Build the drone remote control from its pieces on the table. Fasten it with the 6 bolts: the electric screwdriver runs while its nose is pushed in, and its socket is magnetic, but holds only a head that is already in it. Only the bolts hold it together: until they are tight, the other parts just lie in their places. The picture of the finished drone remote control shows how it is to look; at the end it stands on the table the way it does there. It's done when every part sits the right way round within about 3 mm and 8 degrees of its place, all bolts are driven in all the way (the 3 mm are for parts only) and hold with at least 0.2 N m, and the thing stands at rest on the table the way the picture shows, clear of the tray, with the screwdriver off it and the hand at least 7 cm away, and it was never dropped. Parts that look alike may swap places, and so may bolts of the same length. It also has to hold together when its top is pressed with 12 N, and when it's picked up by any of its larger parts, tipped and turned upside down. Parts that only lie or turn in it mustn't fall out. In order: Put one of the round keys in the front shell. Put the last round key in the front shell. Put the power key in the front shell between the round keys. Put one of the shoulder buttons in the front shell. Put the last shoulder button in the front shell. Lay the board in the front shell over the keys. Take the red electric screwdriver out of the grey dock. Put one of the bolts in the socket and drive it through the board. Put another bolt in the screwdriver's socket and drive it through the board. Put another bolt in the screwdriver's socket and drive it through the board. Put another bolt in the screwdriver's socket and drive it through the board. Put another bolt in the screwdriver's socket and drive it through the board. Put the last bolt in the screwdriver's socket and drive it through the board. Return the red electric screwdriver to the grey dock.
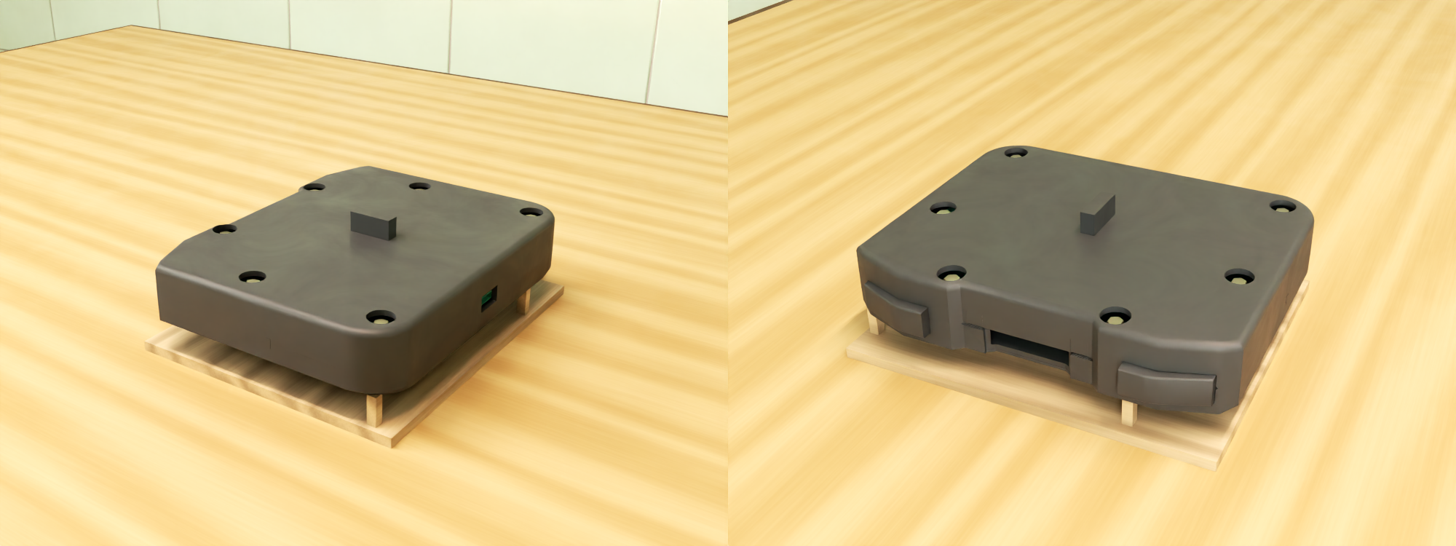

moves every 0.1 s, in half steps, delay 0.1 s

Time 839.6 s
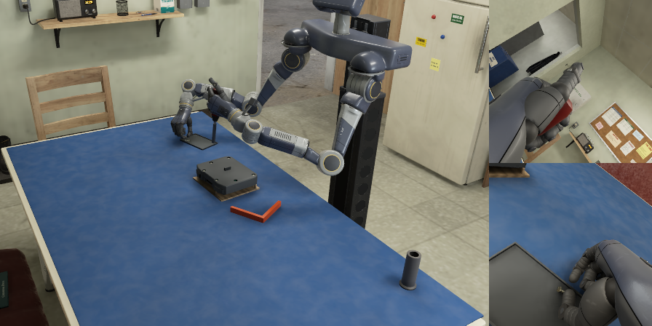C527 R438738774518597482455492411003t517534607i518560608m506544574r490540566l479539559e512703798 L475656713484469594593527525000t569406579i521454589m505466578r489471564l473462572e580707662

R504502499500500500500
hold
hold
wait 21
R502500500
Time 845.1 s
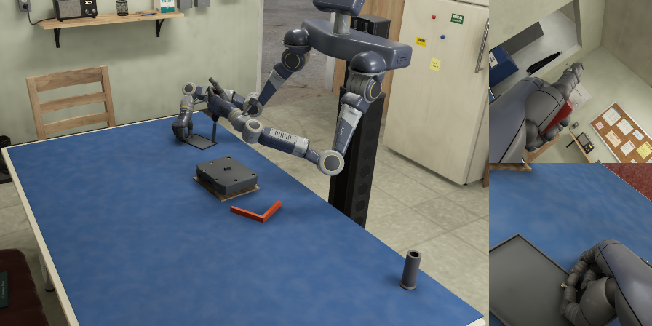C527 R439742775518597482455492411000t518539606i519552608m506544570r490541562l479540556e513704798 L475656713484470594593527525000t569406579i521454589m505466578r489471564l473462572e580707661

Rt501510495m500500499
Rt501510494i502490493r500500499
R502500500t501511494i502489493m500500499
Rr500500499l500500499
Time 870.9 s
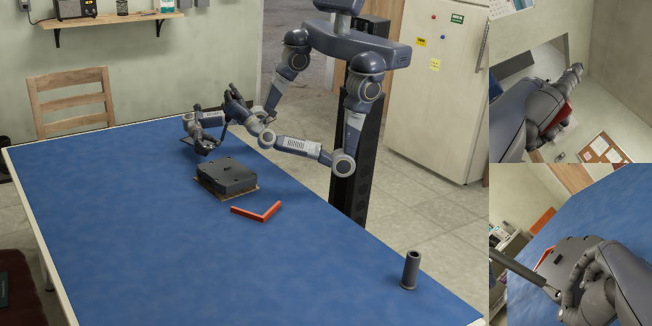C527 R475720714587521455454499411005t518533606i518561608m506543574r490540566l479539559e518709771 L489659719478452585584535542000t569406579i521455589m505466578r489472563l473462572e596718682

R505480438510500533500t501506498m500500497r500500497l501500497 L513478439499512496500
R507480438511500535500t500498502i499503502m500500502r500500502l500500502 L511486439499512496500
R509482437509500535500i499505502m500500502r500500502l500500502 L509490439497512496500
R508484435509500535500m500500502r500500502 L507494440495512495500
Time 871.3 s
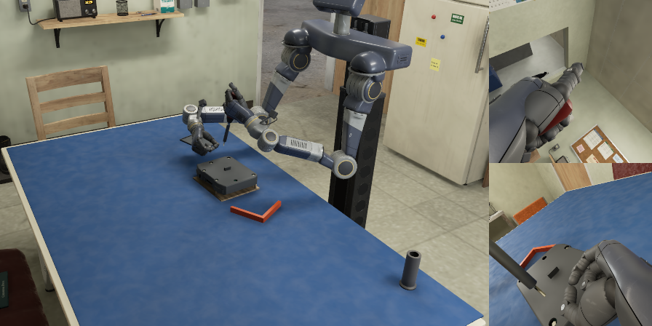C527 R475717701579545458455495411000t518538604i519556606m506543571r490540563l479539557e518708768 L491654705484452586588532535000t569406579i521455589m505466578r489472563l473462572e595717678

R508486433511500535500m500500501r500500501l500500501 L507498442493512495500
R508488431511500535500t500499500 L510504443491512494500
R508492431511500535500 L509510441488512492500
R508494433511500535500 L509516441484512491500
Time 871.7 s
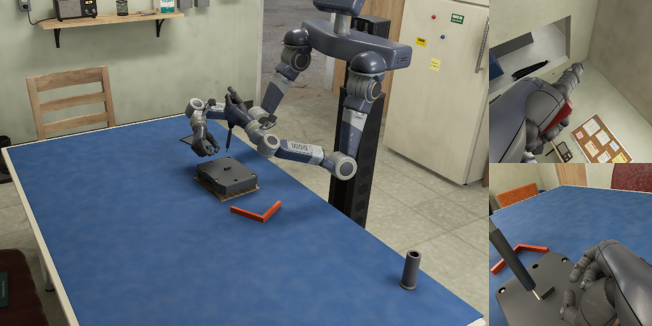C527 R476715686564567463457491410003t518534606i518561607m506543574r490540566l479539559e518707763 L493655692489456589592529525000t569406579i521455589m505466578r489472563l473462572e593715671

R508498435508500533500e493490483 L509520441484510491500
R507504442508500531500 L509522448484510491500
R505510448507502527500 L510524455484508491500
R503520461506502521500 L508526466486506492500
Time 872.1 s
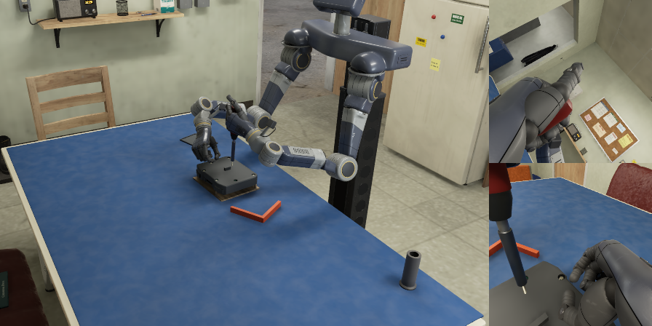C527 R476716672545584469461487409003t518534606i518561607m506543574r490540566l479539560e516705759 L494660680494466594596523515000t569406579i521455589m505466578r489472563l473462572e591712663

R503532471505500515500 L506528477489506496500
R503534483502500510500 L504524489493504497500m500499493
R503530493 L504514497
R502518500 L504506501496500501500
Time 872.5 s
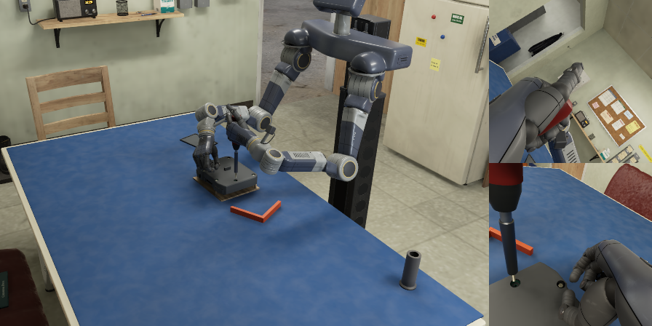C527 R476722665535590472462486408003t518534606i518561607m506543574r490540566l479539560e517705756 L496667673496473596598520509000t569406579i521455589m505466578r489472563l473462572e590710659

R502506502
L500496502498500500500
hold
hold
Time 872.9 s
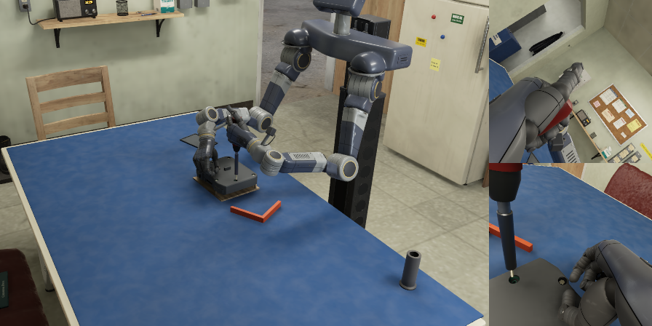C527 R476725665534590472462486409003t518534606i518561607m506543574r490540566l479539560e518705757 L496668673496474597598520509000t569406579i521455589m505466578r489472563l473462572e590710659

hold
hold
hold
hold
hold
hold
hold
hold
L502498502
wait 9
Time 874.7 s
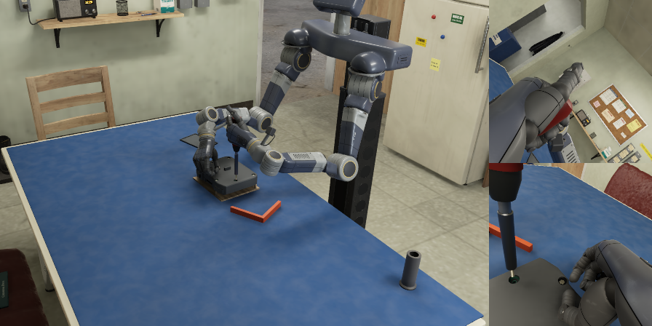C527 R476725665534590472462486409003t518534606i518561607m506543574r490540566l479539560e518705757 L496668673496474596598520509000t569406579i521455589m505466578r489472563l473462572e590710659

hold
hold
hold
hold
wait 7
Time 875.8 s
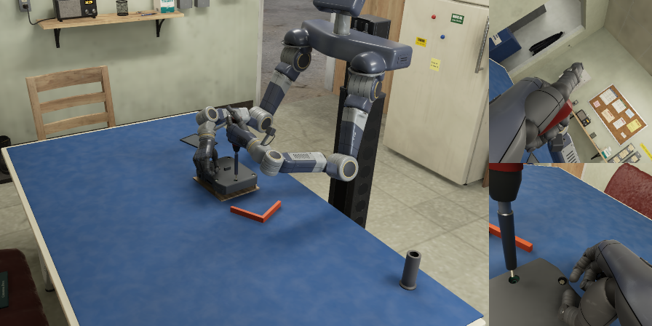C527 R476725665534590472462486409003t518534606i518561607m506543574r490540566l479539560e518705757 L496668673496474596598520509000t569406579i521455589m505466578r489472563l473462572e590710659

L501502504
L499508506
L499510504
L500510502
L502506502
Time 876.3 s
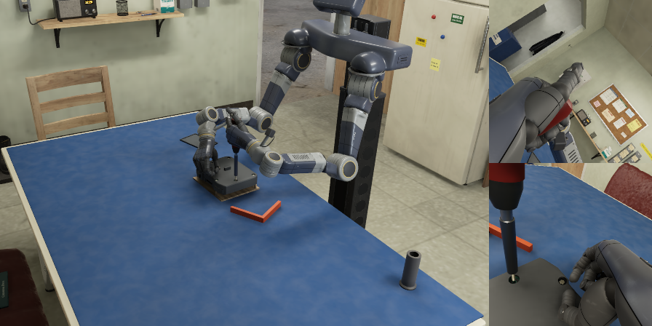C527 R476725665534590472462486409003t518534606i518561607m506543574r490540566l479539560e518705757 L495670674496474596598520509000t569406579i521455589m505466578r489472563l473462572e590710660

L502502502
L502502502
L500502502
hold
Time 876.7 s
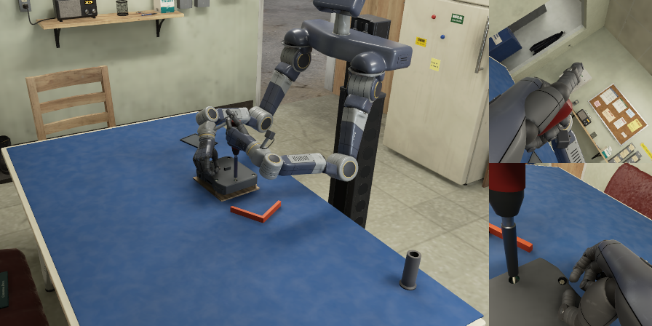C527 R476725665534590472462486409003t518534606i518561607m506543574r490540566l479539560e518705757 L495671674496474596598520509000t569406579i521455589m505466578r489472563l473462572e590710660

hold
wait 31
L502498502
L502500502
L502504502
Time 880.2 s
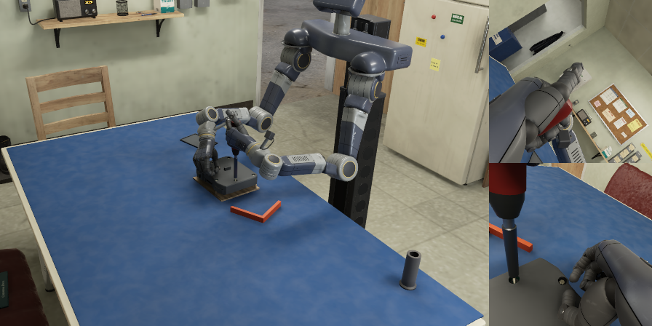C527 R476725665534590472462486409003t518534606i518561607m506543574r490540566l479539560e518705757 L495672674496474596598520509000t569406579i521455589m505466578r489472563l473462572e590710660

L502508502
L503510504
L502510502
L502510502
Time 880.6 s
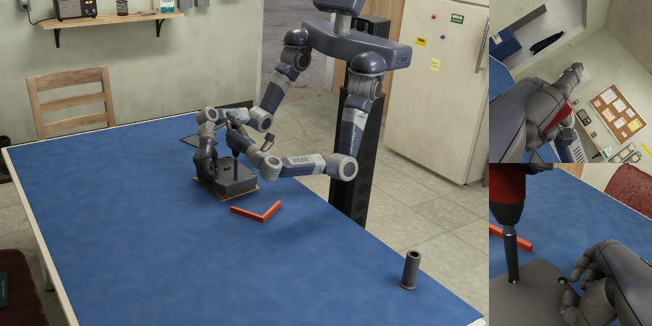C527 R476725665534590472462486409003t518534606i518561607m506543574r490540566l479539560e518705757 L495674674496474596598520509000t569406579i521455589m505466578r489472563l473462572e591711660

L502508502
L501510504
L500512502
hold
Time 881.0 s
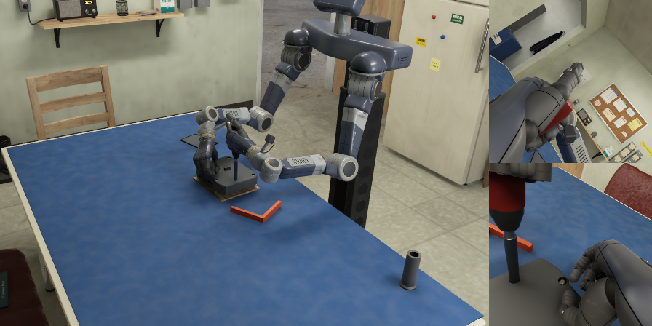C527 R476724665534590472462486409003t518534606i518561607m506543574r490540566l479539560e518705757 L496675674496474597597521509000t569406579i521455589m505466578r489472563l473462572e591711661

L500508500
hold
L500508498
hold
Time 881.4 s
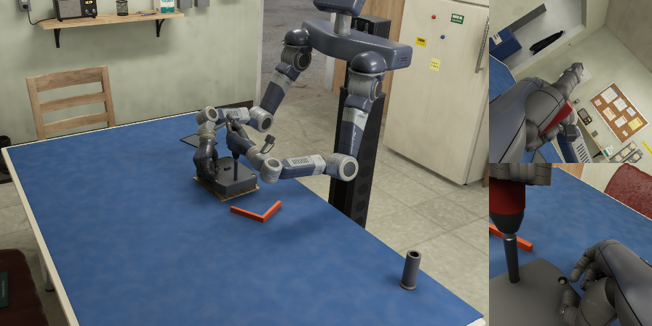C527 R476725665534590472462486409003t518534606i518561607m506543574r490540566l479539560e518705757 L496676674497475597597521509000t569406579i521455589m505466578r489472563l473462572e591711661

L502508500
hold
L500508500
hold
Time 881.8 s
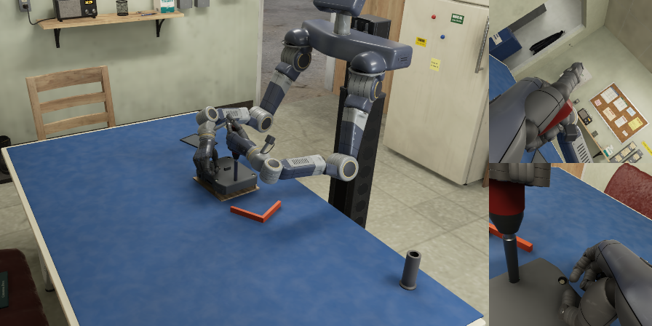C527 R476725665534590472462486409003t518534606i518561607m506543574r490540566l479539560e518705757 L496676674497475597597521509000t569406579i521455589m505466578r489472563l473462572e591711661

hold
hold
hold
L500508498
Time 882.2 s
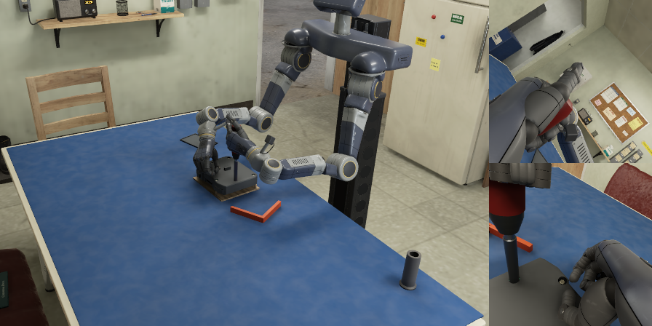C527 R476724665534590472462486409003t518534606i518561607m506543574r490540566l479539560e518705757 L496676674497475597597521509000t569406579i521455589m505466578r489472563l473462572e591711661

hold
hold
L500508500
hold
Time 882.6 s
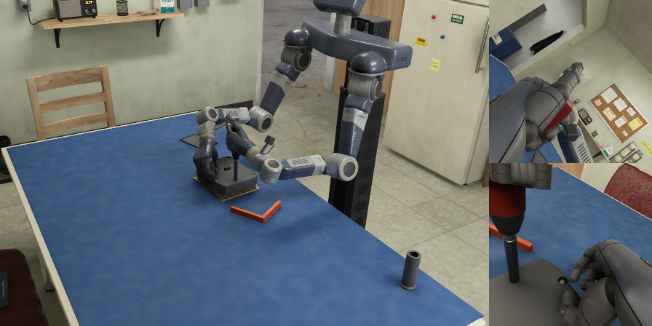C527 R476724665534590472462486409003t518534606i518561607m506543574r490540566l479539560e518705757 L495676674497474597597520509000t569406579i521455589m505466578r489472563l473462572e591711661

hold
L502508500
L500508498
L500508498
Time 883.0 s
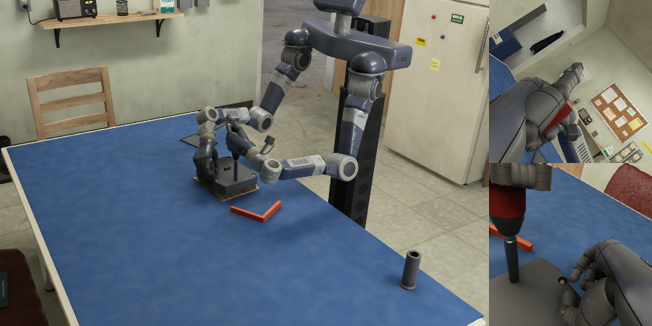C527 R476724665534590472462486409003t518534606i518561607m506543574r490540566l479539560e518705757 L496676674496475597598520509000t569406579i521455589m505466578r489472563l473462572e591711661

hold
hold
hold
L502508500
